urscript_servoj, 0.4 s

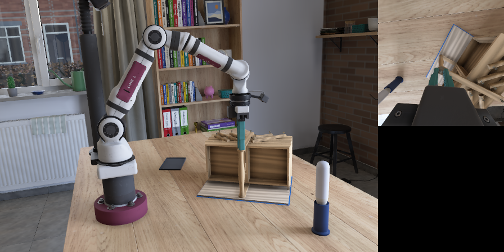R joints 8 25 96 -19 70 164, 405 -55 191, 0 0 -100, 20 98 0, 12. Camera -18 -1036 523, 24 94 -23, 96 -26 -6
servoj([0.1352, 0.4285, 1.6761, -0.3319, 1.2151, 2.8678])
rq_move(215)

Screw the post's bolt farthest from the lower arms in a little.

servoj([0.1326, 0.4247, 1.6684, -0.3373, 1.2287, 2.7325])
